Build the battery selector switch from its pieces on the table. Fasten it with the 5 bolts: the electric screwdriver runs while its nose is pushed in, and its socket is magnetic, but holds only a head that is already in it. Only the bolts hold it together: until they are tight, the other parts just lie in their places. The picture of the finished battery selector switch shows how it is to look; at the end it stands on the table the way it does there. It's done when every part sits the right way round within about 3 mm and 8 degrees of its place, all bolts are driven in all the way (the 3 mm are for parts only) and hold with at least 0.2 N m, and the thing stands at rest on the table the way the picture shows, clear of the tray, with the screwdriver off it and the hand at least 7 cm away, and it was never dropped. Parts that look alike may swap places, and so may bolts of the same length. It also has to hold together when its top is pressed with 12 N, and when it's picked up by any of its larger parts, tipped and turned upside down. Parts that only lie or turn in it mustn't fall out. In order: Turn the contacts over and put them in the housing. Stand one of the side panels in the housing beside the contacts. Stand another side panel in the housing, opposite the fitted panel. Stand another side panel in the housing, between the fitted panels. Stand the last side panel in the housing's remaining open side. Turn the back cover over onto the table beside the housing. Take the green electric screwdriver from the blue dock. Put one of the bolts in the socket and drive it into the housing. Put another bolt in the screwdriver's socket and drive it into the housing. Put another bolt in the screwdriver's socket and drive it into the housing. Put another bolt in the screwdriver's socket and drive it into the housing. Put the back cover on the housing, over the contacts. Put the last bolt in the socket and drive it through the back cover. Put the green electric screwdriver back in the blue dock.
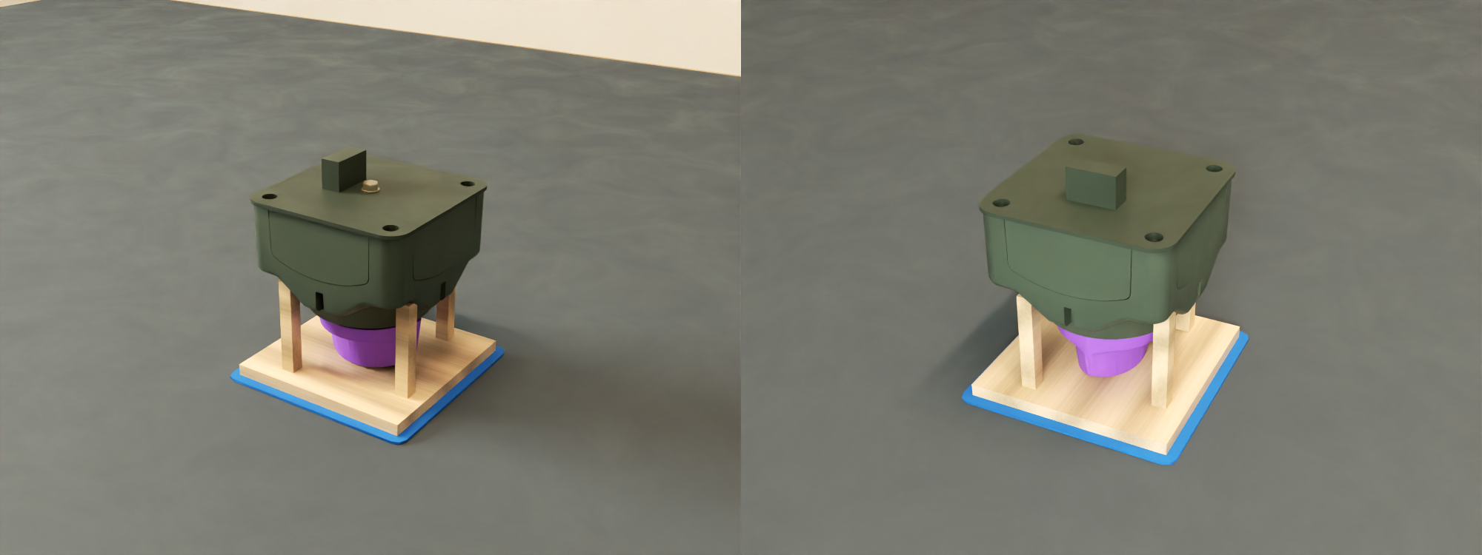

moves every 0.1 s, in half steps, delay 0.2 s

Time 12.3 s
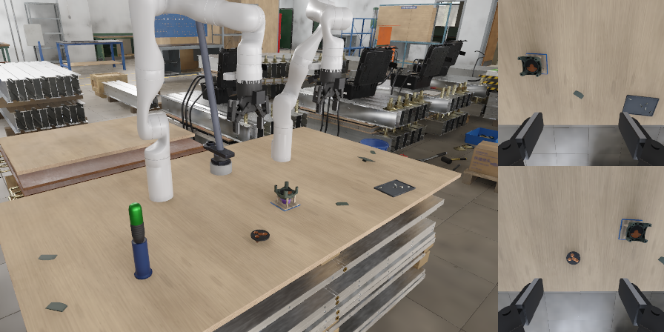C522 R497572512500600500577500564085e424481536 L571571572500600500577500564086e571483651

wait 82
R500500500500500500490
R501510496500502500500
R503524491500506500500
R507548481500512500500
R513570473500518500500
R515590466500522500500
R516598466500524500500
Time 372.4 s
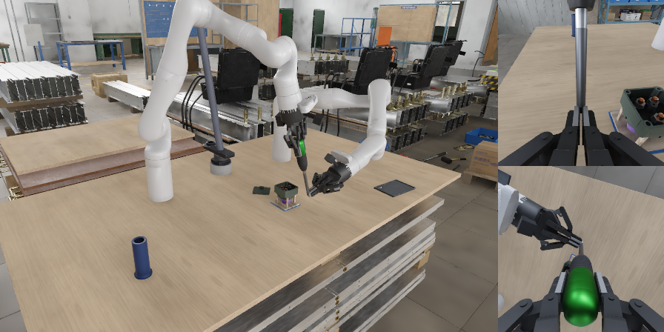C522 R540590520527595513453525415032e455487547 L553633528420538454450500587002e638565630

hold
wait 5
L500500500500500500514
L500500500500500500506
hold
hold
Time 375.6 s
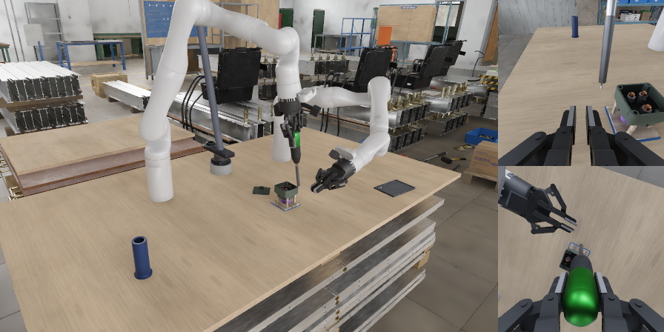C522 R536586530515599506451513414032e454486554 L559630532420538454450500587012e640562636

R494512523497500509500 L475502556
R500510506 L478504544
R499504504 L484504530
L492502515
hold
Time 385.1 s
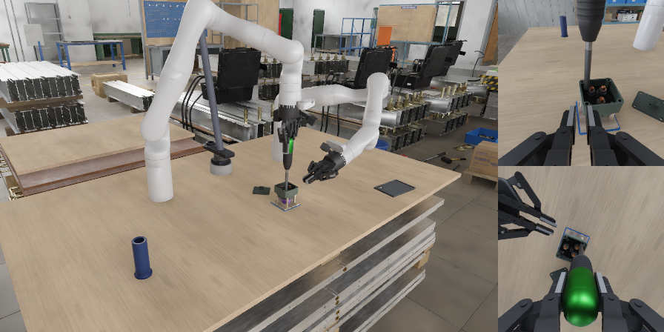C522 R533596540502600499450500414032e459488559 L552630548420538454450500587012e642561649

R500512500 L472504486
R498514501 L482506489
L489508493
L495510497
R500510500 L502512499
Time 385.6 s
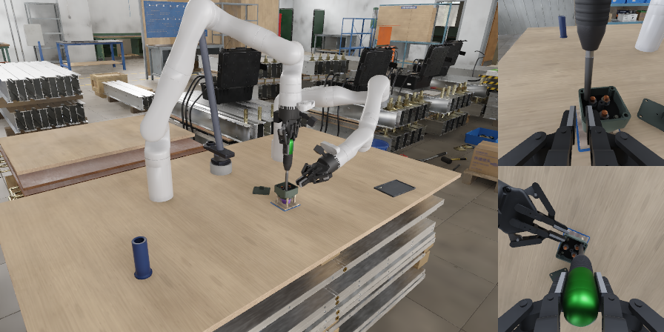C522 R533597540502600499449500414032e460489559 L546631545419538454451500587012e641563643

L502510499
hold
R497512499 L501506497
hold
hold
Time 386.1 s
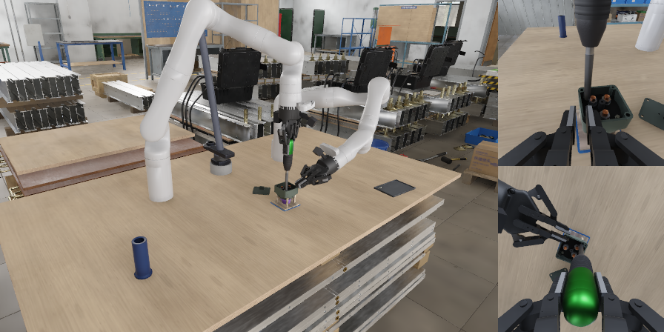C522 R533597540502600499450500414032e460489559 L546632545419537454451500587012e641565642

R500510500
R500512500
hold
R498512501
hold
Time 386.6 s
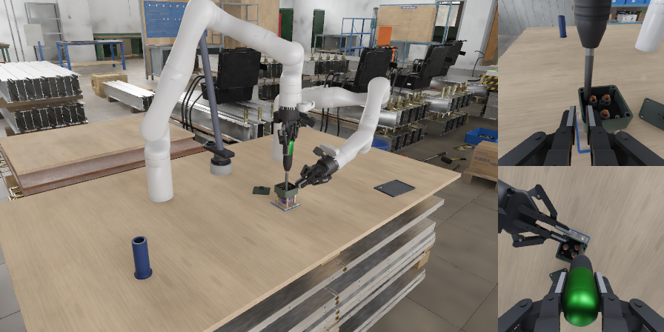C522 R533597540502600499450500414032e460489559 L546632544419537454451500587013e641565642

hold
hold
hold
hold
hold
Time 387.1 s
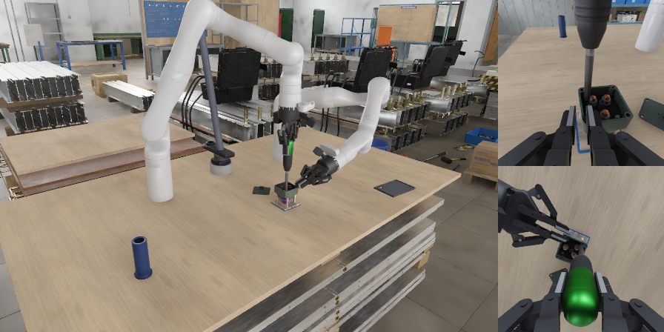C522 R533598540502600499450500414032e460489559 L546632544419537454451500587013e641565642

hold
R500510500
hold
R500512500
hold
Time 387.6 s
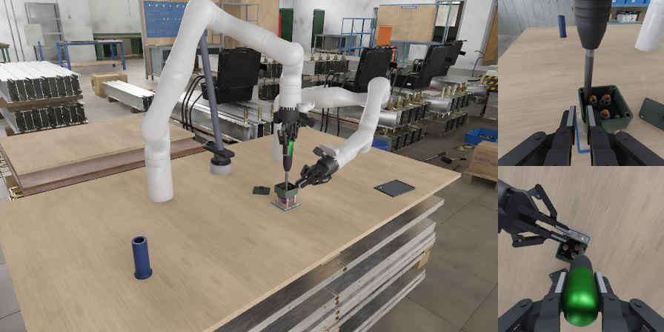C522 R533598540502600499450500414032e460489559 L546632544419537454451500587013e641565642

hold
hold
hold
hold
hold
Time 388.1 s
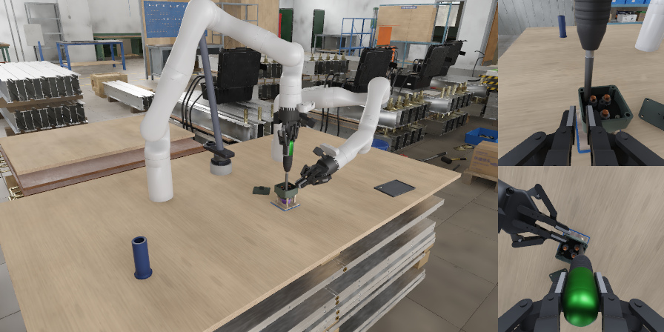C522 R533598540502600499450500414032e460489559 L546632544419537454451500587012e641565642

hold
hold
hold
hold
hold
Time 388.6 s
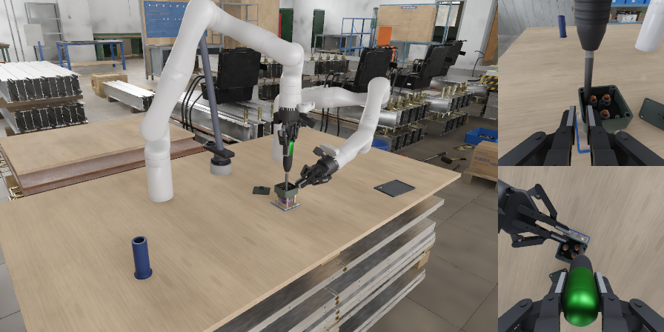C522 R533598540502600499450500414032e460489559 L546632544419537454451500587012e641565642

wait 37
R500504500
R498496501
R500486500
R500478500e492496509
R500458500 L502498499
R501446502 L504486501
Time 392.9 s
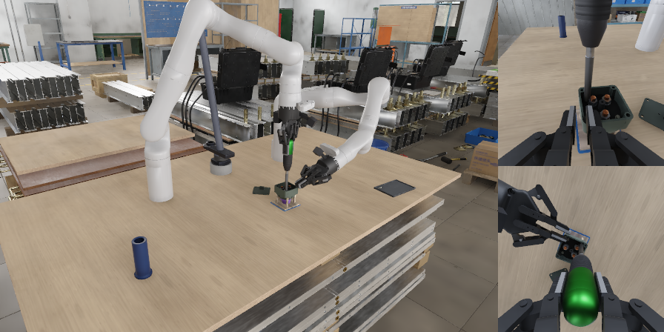C522 R533597540502600499449500414032e460489559 L546632544419537454451500587012e641565642

R489446493 L521474512
R476448478 L542466529504498499506e496448541
R457460455 L546474546516494499500
R439474439 L529486560532488501500
R427486433 L510500566544482501500
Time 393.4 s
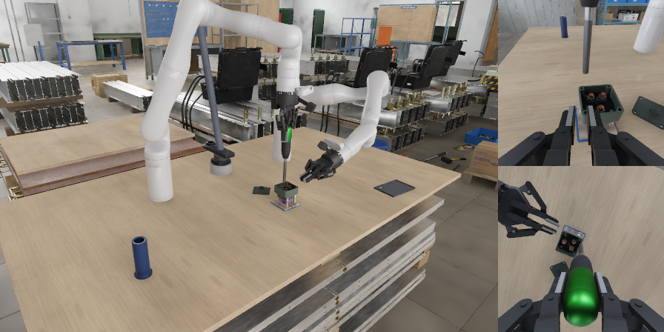C522 R529584537503600499450500414032e455486559 L552627548420539454449498586019e641558647

R424490431 L503506562546478500500
R422488432 L494508556546476500500
R424488431 L492508549546474500500
R427486435 L485508540546474498500
R433488441 L482508535543472497500
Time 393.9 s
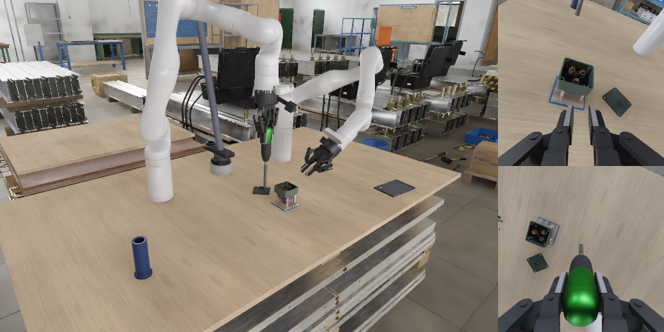C522 R510580519503600499450501414032e442482554 L553627564428555458435466568018e633534653

R450490453 L478508532543470497500
R467494468 L477508528541470498500
R482496483 L477508526541468496500
L476508524540466494500
L474506523538466494500
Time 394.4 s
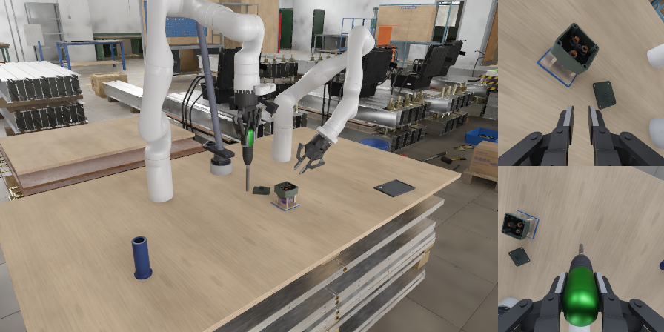C522 R497578506503600499450501414032e434480552 L548629573439571465421447530018e616512646

L474506518536464493500
L474508517533464492500
L476508516531466492500
L477506513527466492500
L476504512525468492500
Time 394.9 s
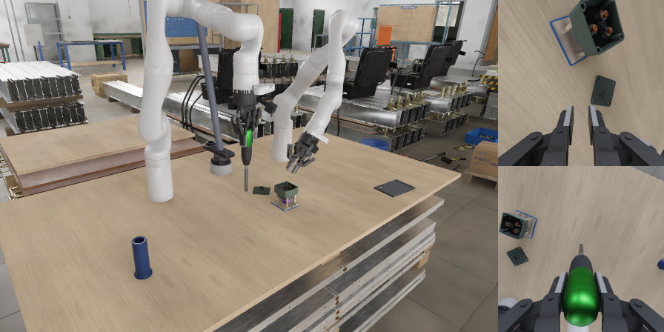C522 R496578506502600499449500414032e433480552 L541632578453584473416448484018e593497636

L476504512522470491500
L480504510520472492500
L480504510519474492500e417480484
L481504506517474493500
L480504504515474493500
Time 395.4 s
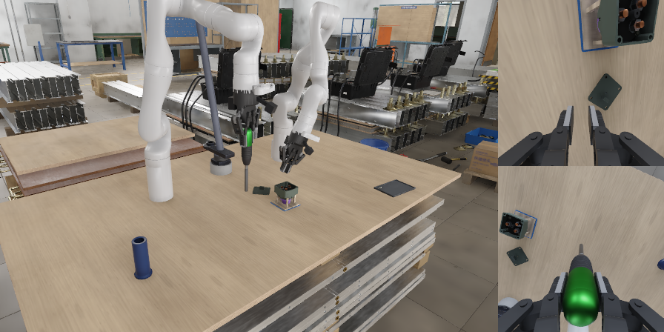C522 R497578506502600499449500414032e433480552 L535633581465591480423459451018e572489629

L484504503514476491500
L482504503514478491500
L480502502512478492500
L480504502510478493500
L481504500510478493500
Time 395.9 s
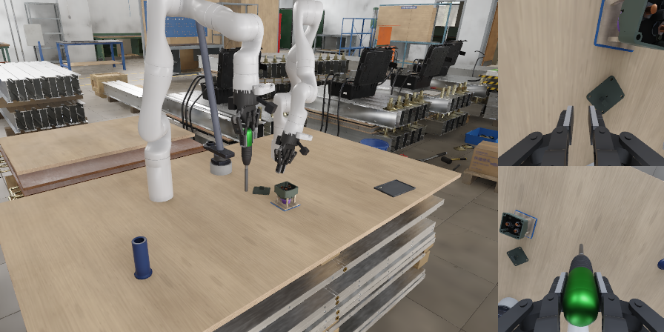C522 R496578506502600499449500414032e433480552 L531634582473595485434470431018e554486625

L480504498510478491500
L480504498510478491500
L480504496510478493500
L479502494510478493500
L477504493510478491500
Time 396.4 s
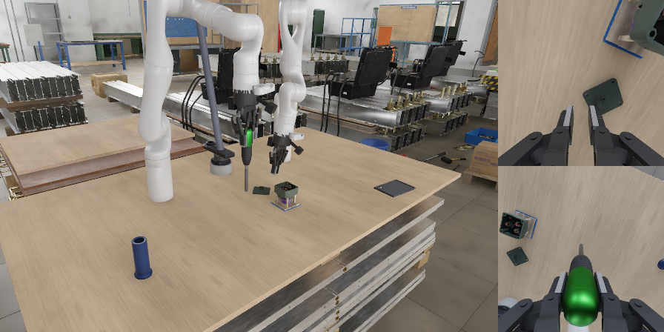C522 R497578506502600499449500414032e433480552 L525635581483598490450482415018e540486623

L473504487507476489500
L472506486507476489500
L470506484507476489500
L469508487509474489500
L468510485509472489500
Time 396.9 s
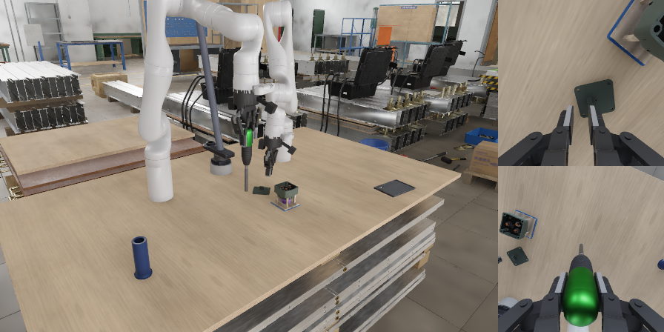C522 R497578506502600499449500414032e433480552 L518636578492600495468493405018e525488622

L476516489506478492500
L485524492503488495500
L495520497
L499510498
L500502500500500500500
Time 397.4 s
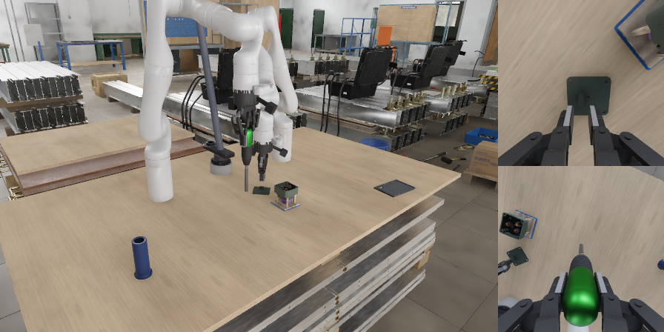C522 R496578506502600499449500414032e433480552 L512640575500600500486500401018e510493618

hold
hold
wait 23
L500506500
L500516500
L503526501
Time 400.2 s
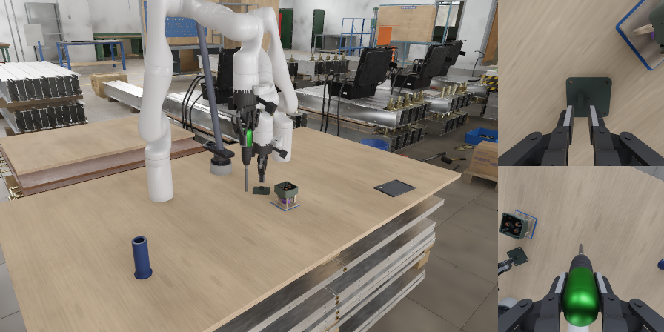C522 R496578506502600499449500414032e433480552 L512641575500600500486500401018e509494617

L502530499
L500530500
L498526501
L500516500
hold
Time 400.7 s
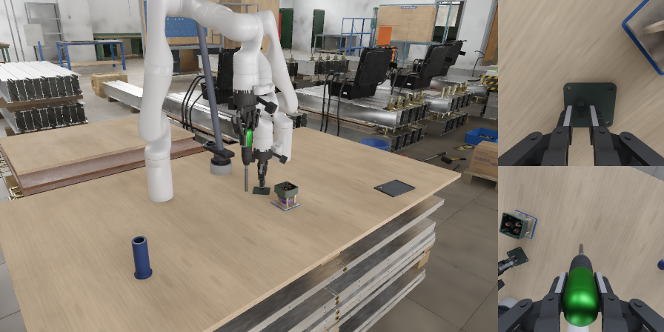C522 R496578506502600499449500414032e433480552 L512647575500600500486500401018e508497611

L500500500
L498500501500500500482
hold
hold
hold
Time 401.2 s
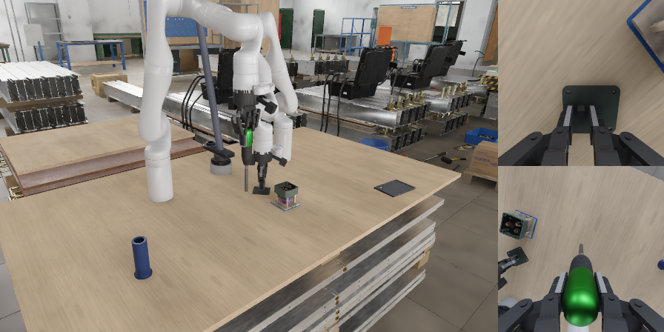C522 R496578506502600499449500414032e433480552 L512649575500600500486500401018e508499609

hold
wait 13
L500496500
L500484500
L499468496500498500500
L489452485500494500500
